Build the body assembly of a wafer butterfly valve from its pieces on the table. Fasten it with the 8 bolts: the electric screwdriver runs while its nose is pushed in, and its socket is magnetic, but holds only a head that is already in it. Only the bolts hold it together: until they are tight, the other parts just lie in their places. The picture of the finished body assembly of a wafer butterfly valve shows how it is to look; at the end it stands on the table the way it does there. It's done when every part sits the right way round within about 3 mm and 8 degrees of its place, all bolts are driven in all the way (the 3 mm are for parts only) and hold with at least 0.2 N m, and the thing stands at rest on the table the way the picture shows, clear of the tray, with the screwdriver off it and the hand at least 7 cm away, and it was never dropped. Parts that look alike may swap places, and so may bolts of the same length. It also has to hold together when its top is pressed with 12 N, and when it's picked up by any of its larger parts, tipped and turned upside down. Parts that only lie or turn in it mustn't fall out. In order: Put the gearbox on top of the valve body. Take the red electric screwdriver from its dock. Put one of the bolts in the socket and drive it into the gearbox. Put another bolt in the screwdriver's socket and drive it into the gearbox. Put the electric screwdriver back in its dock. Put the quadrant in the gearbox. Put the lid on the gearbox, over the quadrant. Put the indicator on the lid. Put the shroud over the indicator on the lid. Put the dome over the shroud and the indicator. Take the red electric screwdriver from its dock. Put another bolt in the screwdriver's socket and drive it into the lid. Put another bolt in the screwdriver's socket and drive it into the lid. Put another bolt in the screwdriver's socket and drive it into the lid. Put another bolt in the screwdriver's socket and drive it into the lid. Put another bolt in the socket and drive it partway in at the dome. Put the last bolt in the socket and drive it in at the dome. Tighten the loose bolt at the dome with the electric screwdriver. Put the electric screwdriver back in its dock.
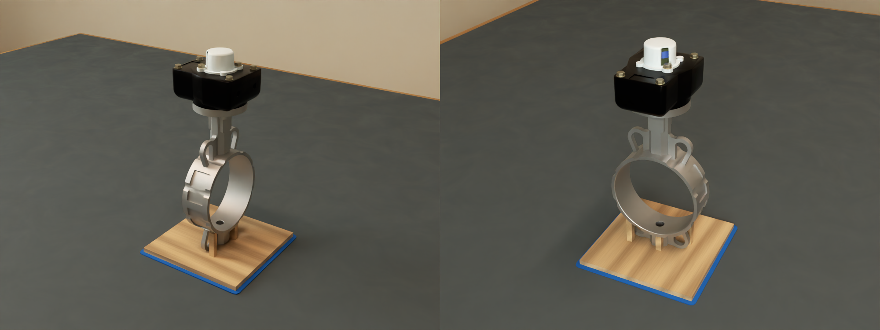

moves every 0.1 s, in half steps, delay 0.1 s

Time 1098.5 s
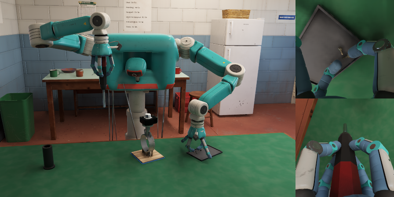C515 R452552527501600502491502400021t500483623i518500622m500518623r484500623e383514545 L557645536501600500415501447019t500516611i594500610m500484611r404500608e607561578

Ri471503481m497469479r531503479
Ri471503481m497469479r531503479
Rt499521488i471503481m497469479r531503479
Rt499521488i471503481m497469479r531503479
Ri471503481m497469479r531503479
Ri471503481m497469479r531503479
Rt499521487i471503481m497469478r531503479
Rt499521487i471503481m497469478r531503479
Rt499521487i471503481m497469479r531503479
Rt499521487i471503481m497469479r531503479
Rt499521487i471503481m497469479r531503479
Ri471503481m497469479r531503479
Ri471503481m497469479r531503479
Ri471503481m497469479r531503479
Ri471503481m497469479r531503479
Ri471503481m497469479r531503479
Ri471503481m497469479r531503479
Ri471503481m497469479r531503479
Ri471503481m497469479r531503479
Ri471503481m497469479r531503479
Ri471503481m497469479r531503479
Ri471503481m497469479r531503479
Ri471503481m497469479r531503479
Ri471503481m497469479r531503479
Ri471503481m497469479r531503479
Ri471503481m497469479r531503479
Ri471503481m497469479r531503479
Ri471503481m497469479r531503479
Ri471503481m497469479r531503479
Ri471503481m497469479r531503479
Ri471503481m497469479r531503479
Ri471503481m497469479r531503479
Ri471503481m497469479r531503479
Ri471503481m497469479r531503479
Ri471503482m497469479r531503479
Ri471503482m497469479r531503479
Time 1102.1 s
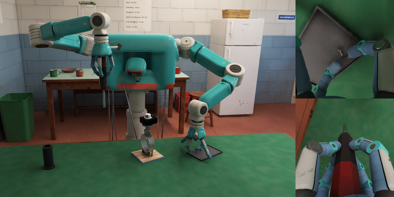C515 R452552527501600502491502400021t500483623i518500622m500518623r484500623e383514545 L557645536501600500415501447019t500516611i594500610m500484611r404500608e607561578

Ri471503481m497469479r531503479
Ri471503481m497469479r531503479 L500500502
Ri471503481m497469479r531503479 L500506502498500502500
Ri471503481m497469479r530503479 L500512502
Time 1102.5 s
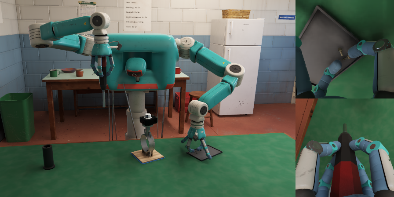C515 R452552527501600502491502400021t500483623i518500623m500518623r484500623e383514545 L557646536500600500415500447019t500516611i594500610m500484611r404500608e607561578

Ri471503481m497469479r530503479 L500512502
Ri471503481m497469479r530503479 L500510502
Rt499521488i471503481m497469479r531503479
Rt499521488i471503481m497469479r530503479
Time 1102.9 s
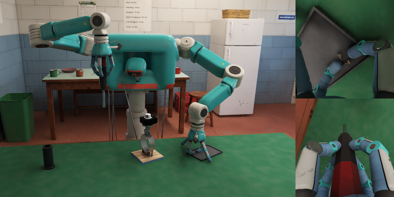C515 R451552528501600502491502400021t500483623i518500623m500518623r484500623e383514545 L557648536500600499415499447018t500515610i594500610m500484611r404500608e606563579

Ri471503481m497469479r530503479 Lt500501501
Ri471503481m497469479r530503479 Lm500499501
Rt499521487i471503481m497469478r530503479
Rt499521487i471503481m497469478r530503479 Lt500501502
Rt499521487i471503481m497469478r530503479
Rt499521487i471503481m497469479r530503479
Rt499521487i471503481m497469479r530503479 Lm500499501
Ri471503481m497469479r530503479 Lt500502501
Ri471503481m497469479r530503479
Ri471503481m497469479r530503479
Ri471503481m497469479r530503479
Ri471503481m497469479r530503479 Lt500502502
Ri471503481m497469479r530503479
Ri471503481m497469479r530503479
Ri471503481m497469479r530503479
Ri471503481m497469479r530503479 Lt500503501
Ri471503481m497469479r530503479 Lm500498501
Ri471503481m497469479r530503479
Ri471503481m497469479r530503479 L500500500
Ri471503481m497469479r530503479 Lt500502502
Ri471503481m497469479r530503479 Lt500497501i502500498m500504501
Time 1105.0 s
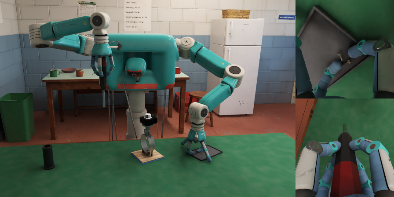C515 R452552528501600502491502400021t500483623i518500623m500518623r484500623e383514545 L557648536499600499415499447019t500516611i594500610m500484611r404500608e606563579

Ri471503481m497469479r530503479 Lt500496501
Ri471503481m497469479r530503479 Lt500495500m500505500
Ri471503481m497469479r530503479 Lt500495500m500505500
Ri471503481m497469479r530503479 Lt500496500m500505500
Ri471503481m497469479r530503479 Lt500496500m500505500
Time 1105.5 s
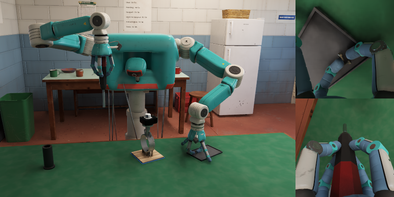C515 R452552527501600502491502400021t500483623i518500623m500518623r484500623e383514545 L557648536500600499415499447009t500511611i594500611m500489611r404500608e606563579

Ri471503481m497469479r530503479 Lt500495500m500505500
Ri471503481m497469479r530503480 Lm500504501
Ri471503481m497469479r530503480 Lt500496501m500504501
Ri471503481m497469479r530503479 Lt500499499m500503498
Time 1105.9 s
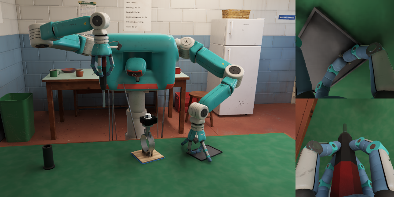C515 R452552528501600502491502400021t500483623i518500623m500518623r484500623e383514545 L557648536500600499415499447000t500506611i594500611m500494611r404500608e606563579

Ri471503481m497469479r530503479 Lt500498497i501500499m500505495r502500502
Ri471503481m497469479r530503479 Li499500500m500505495r503500503
Ri471503481m497469479r530503480 Lt500496498i499500501m500506496r504500503
Ri471503481m497469479r530503480 Li499500501m500507497r503500503
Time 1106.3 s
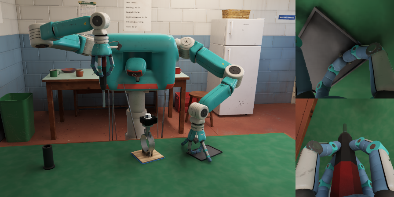C515 R452552527501600502491502400021t500483623i518500623m500518623r484500623e383514545 L557649536500600499415499447000t500506610i593500612m500495610r405500610e606563579

Ri471503481m497469479r530503480 Lt500495498m500507496r503500502
Ri471503481m497469479r530503479 Lt500495497i499500501m500509495r505500504
Ri471503481m497469479r530503479 Lt500494496i498500501m500510493
Ri471503481m497469479r530503480 Li497500502r505500504
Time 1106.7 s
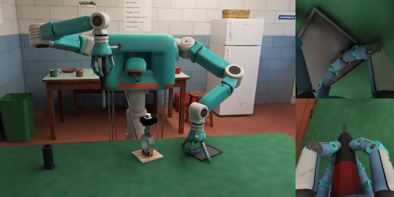C515 R452552528501600502491502400021t500483623i518500623m500518623r484500623e383514545 L557648536500600499415499447000t500505611i591500613m500494611r409500613e606563579

Ri471503481m497469479r530503480 L500498502t500493495m500511492
Ri471503481m497469479r530503480 L498490502i495500504m500512491r503500502
Ri471503481m497469479r530503480 L499484504t500492494i494500504m500513490
Ri471503481m497469479r530503480 L498480502r502500501
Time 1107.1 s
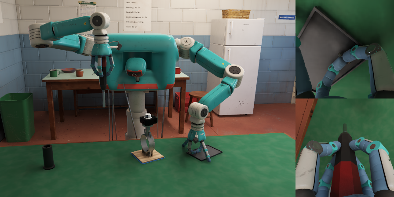C515 R452552527501600502491502400021t500483623i518500623m500518623r484500623e383514545 L557648536500600500415499447000t500505611i588500615m500495611r412500616e606562579

Ri471503481m497469479r530503480 L500480502i498500501r503500502
Ri471503481m497469479r530503480 L500486502i497500501m500513489r504500502
Ri471503481m497469479r530503480 Li497500502r505500503
Ri471503481m497469479r530503480 Li496500502
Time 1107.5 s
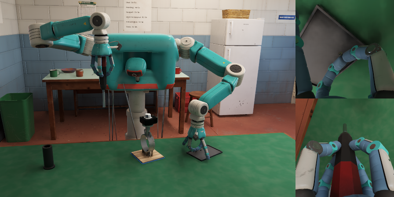C515 R452552527501600502491502400021t500483623i518500623m500518623r484500623e383514545 L557645536500600499415499447000t500505611i583500618m500495611r416500618e607561579

Ri471503481m497469479r530503480 Li495500502r504500502
Ri471503481m497469479r530503480 Li497500501
Ri471503481m497469479r530503480 Li497500501
Ri471503481m497469479r530503480 Li498500501r502500501
Ri471503481m497469479r530503480 Lr502500501
Ri471503481m497469479r530503480 Li498500501
Ri471503481m497469479r530503480 Lr502500501
Ri471503481m497469479r530503480
Ri471503481m497469479r530503480
Ri471503481m497469479r530503480
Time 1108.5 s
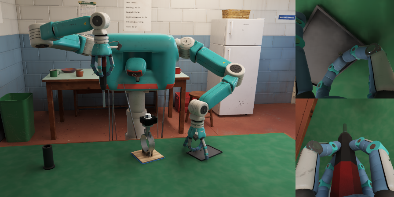C515 R452552527501600502491502400021t500483623i518500622m500518623r484500623e383514545 L557645536500600499415499447000t500505611i575500622m500495611r424500622e607561579

Ri471503481m497469479r530503480
Ri471503481m497469479r530503480
Ri471503481m497469479r530503480
Ri471503481m497469479r530503480
Ri471503481m497469479r530503480
Ri471503481m497469479r530503480
Ri471504481m497469479r530503480
Ri471504481m497469479r530503480
Ri471504481m497469479r530503480
Ri471504481m497469479r530503480
Ri471504481m497469479r530503480
Ri471504481m497469479r530503480
Ri471504481m497469479r530503480
Ri471504481m497469479r530503480
Ri471504481m497469479r530504480
Ri471504481m497469479r530504480
Ri471504481m497469479r530504480
Ri471504481m497469479r530504480
Ri471504481m497469479r530504480
Ri471504481m497469479r530504480
Ri471504481m497469479r530504480
Ri471504481m497469479r530504480
Ri471504481m497469479r530504480
Ri471504481m497469479r530504480
Ri471504481m497469479r530504480
Ri471504481m497469479r530504480
Ri471504481m497469479r530504480
Ri471504481m497469479r530504480
Ri471504481m497469479r530504480
Ri471504481m498469479r530504480
Ri471504481m498469479r530504480
Ri471504481m498469479r530504480
Ri471504481m498469479r530504480
Ri471504481m498469479r530504480
Ri471504481m498469479r530504480
Ri471504481m498469479r530504480 Lm500514488
Ri471504481m498469479r530504480
Ri471504481m498469479r530504480
Ri471504481m498469479r530504480
Ri471504481m498469479r530504480
Ri471504481m498469479r530504480
Ri471504481m498469479r530504480
Ri471504481m498469479r530504480
Ri471504481m498469479r530504480
Ri471504481m498469479r530504480
Ri471504481m498469479r530504480
Ri471504481m498469479r530504480
Ri471504481m498469479r530504480
Ri471504481m498469479r530504480
Rt499520488i471504481m498469479r530504480
Ri471504481m498469479r530504480
Ri471504481m498469479r530504480
Ri471504480m498469478r530504479
Ri471504480m498469478r530504479
Ri471504481m498469479r530504480
Ri471504481m498469479r530504480
Ri471504481m498469479r530504480
Ri471504481m498469479r530504480
Ri471504481m498469479r530504480
Ri471504481m498469479r530504480
Ri471504481m498469479r530504480
Ri471504481m498469479r530504480
Ri471504481m498469479r530504480
Ri471504481m498469479r530504480
Ri471504481m498469479r530504480
Ri471504481m498469479r530504480
Ri471504481m498469479r530504480
Ri471504481m498469479r530504480
Ri471504481m498469479r530504480
Ri471504481m498469479r530504480
Ri471504481m498469479r530504480
Ri471504481m498469479r530504480
Ri471504481m498469479r530504480
Ri471504481m498469479r530504480
Ri471504481m498469479r530504480
Ri471504481m498469479r530504480
Ri471504481m498469479r530504480
Ri471504481m498469479r530504480
Ri471504481m498469479r530504480
Ri471504481m498469479r530504480 Lt500492495
Ri471504481m498469479r530504480
Ri471504481m498469479r530504480
Ri471504481m498469479r530504480 Lm500514487
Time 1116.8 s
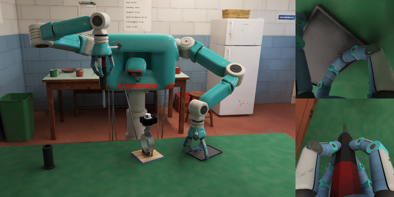C515 R452552527501600502491502400021t500483623i518500622m500518623r484500623e383514545 L557645536500600499415499447000t500505611i575500622m500495612r424500622e607561579

Ri471504481m498469479r530504480 Lt500493494
Ri471504481m498469479r530504480
Ri471504481m498469479r530504480
Ri471504481m498469479r530504480
Ri471504481m498469479r530504480
Ri471504481m498469479r530504480 L500494502
R514496498505498493500i471504481m498469479r530504480 L500476502
R537496491513494481500i471504481m498469479r530504480 L502450500498502500500
R552498487518492475500i471504481m498469479r530504480 L507430505494510501500
R556498484521492472500i471504481m498469479r530504480 L517420513488518500500
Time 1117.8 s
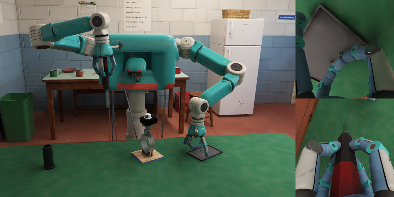C515 R457552526510599508495509401021t500483623i518500622m500518623r484500623e386518543 L557638536499600498415499448000t500505611i575500622m500495611r424500622e610556580

R558500484521492472500i471504481m498469479r530504480 L522422519484524501500
R560502481521492470500i471504481m498469479r530504480 L525428518482528501500
R559506479521492470500i471504481m498469479r530504479 L527432517480528503500
R561510477523492470500i471504481m498469479r530504479e540534487 L529432517480528503500
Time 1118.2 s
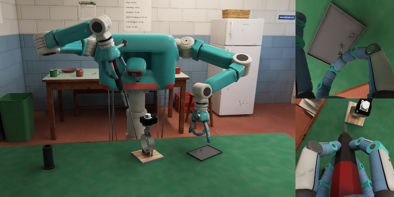C515 R468553523527594523503523403021t500483623i518500622m500518623r484500623e391523540 L561625539498599488408494463000t500505611i575500622m500495611r424500622e617548585

R561512479521492470500i471504481m498469479r530504479 L529432517482528501500e536440553
R560514481521492472500i471504481m498469479r530504480 L529434517482528501500
R558518482521492470500i471504481m498469479r530504479 L529434517480528502500
R558528482521492470500i471504481m498469479r530504479 L530438519480530503500
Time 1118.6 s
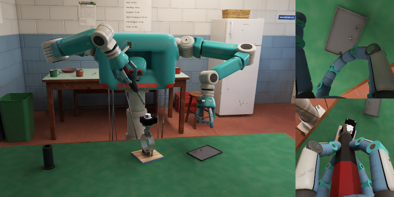C515 R482556518544580540515537409021t500483623i518500622m500518623r484500623e401530538 L567610541493597475402488484000t500505611i575500622m500495611r424500622e625535597

R558528482521492470500i471504481m498469479r530504479 L527438516480530503500
R558530484521492472500i471504480m498469479r530504479 L523440514482528501500
R554528484520494474500i471504480m498469479r530504479 L514448512482528501500
R546524486518494476500i471504481m498469480r530504480 L508456511480528503500
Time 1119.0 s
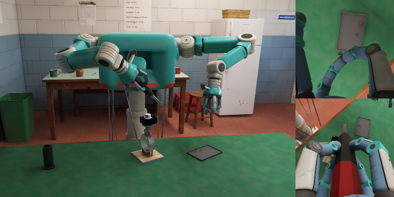C515 R495563514557561555530547417021t500483623i518500622m500518623r484500623e415540537 L573598544485592464401486507000t500505611i575500622m500495611r424500622e630523611

R531514490512496486500i471504481m498469479r530504479 L502464512480528503500
Ri471504481m498469479r530504479 L496472511480528502500
Ri471504481m498469479r530504479 L487478508480528502500
Ri471504481m498469479r530504479 L481482505480528503500
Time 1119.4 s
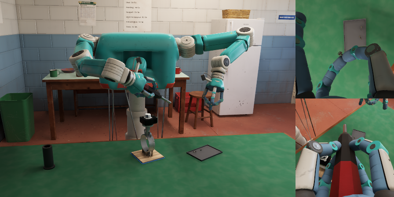C515 R502567512561549562538551423021t500483623i518500622m500518623r484500623e428542539 L573591546474586455405487530000t500505611i575500622m500495611r424500622e630516621

Ri471504481m498469479r530504479 L476488504482528503500
R500496502i471504481m498469479r530504479 L472494505482528501500
Ri471504481m498469479r530504479 L468498504480528502500
Ri471504481m498469479r530504479 L466504502480530503500
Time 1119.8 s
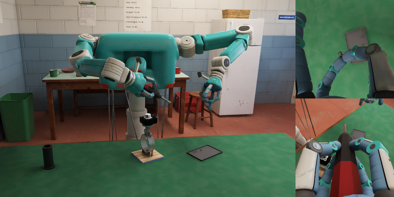C515 R502567512561549562538551422021t500483623i518500622m500518623r484500623e428542539 L567588547462578450416493553000t500505611i575500622m500495611r424500622e630515623

R498494502500500498500i471504481m498469479r530504479 L462508501480530503500
Ri471504481m498469479r530504479 L457508499480528502500
Ri471504481m498469479r530504479 L455508500480528502500
Ri471504481m498469479r530504479 L455508500480528503500t500493495
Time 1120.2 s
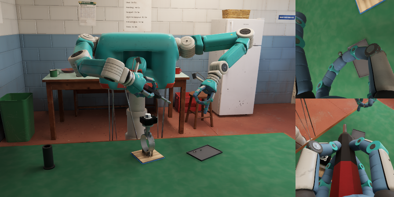C515 R502567512561549562538550422021t500483623i518500622m500518623r484500623e427543539 L560590547451570449427499569000t500505611i575500622m500495611r424500622e631519620

Ri471504481m498469479r530504479 L458510501480528503500
Ri471504481m498469479r530504479 L456510502480528502500
R500496502i471504481m498469479r530504479 L453510498482528501500
Ri471504481m498469479r530504479 L450510493482526501500
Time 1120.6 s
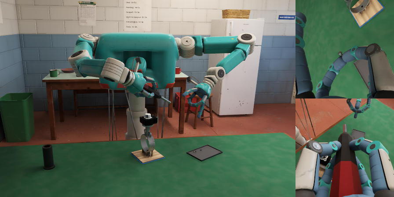C515 R502567512561549562538550422021t500483623i518500622m500518623r484500623e427543539 L548593546437561451446511583000t500505611i575500622m500495611r424500622e630527613

Ri471504481m498469479r530504479 L454508484488518500500m500515486
Ri471504481m498469479r530504479 L460504479494508501500
Ri471504481m498469479r530504479 L475500482
Ri471504481m498469479r530504479
